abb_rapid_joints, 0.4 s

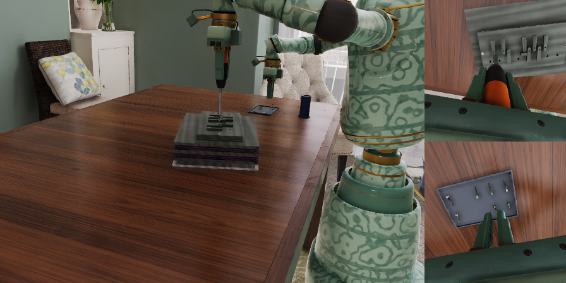R joints 78 45 -78 113 110 -112 104, 463 -190 65, 0 1 -100, -4 -100 -1, 9. L joints 118 79 -93 99 141 -128 66, 451 472 239, -1 0 -100, 0 -100 0, 30. Torso joints 245. Base. Camera 107 1447 391, 33 -89 -31, -93 -36 4
T_ROB_R: MoveAbsJ [78.5,45.0,-77.9,112.6,109.5,-111.7,104.3], vmax, fine, tool0;
T_ROB_R: g_MoveTo 9.1;
T_ROB_L: MoveAbsJ [117.8,79.3,-93.0,99.3,140.8,-128.1,66.1], vmax, fine, tool0;
T_ROB_L: g_MoveTo 30.1;
Set_torso [244.8];
Set_base [0.0,0.0,0.0];

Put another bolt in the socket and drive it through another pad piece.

T_ROB_R: MoveAbsJ [78.4,45.0,-77.9,112.5,109.6,-111.6,104.4], vmax, fine, tool0;
T_ROB_R: g_MoveTo 9.6;
T_ROB_L: MoveAbsJ [117.0,79.9,-92.8,99.2,139.5,-126.9,64.7], vmax, fine, tool0;
T_ROB_L: g_MoveTo 0.0;
Set_base [0.0,0.3,0.0];
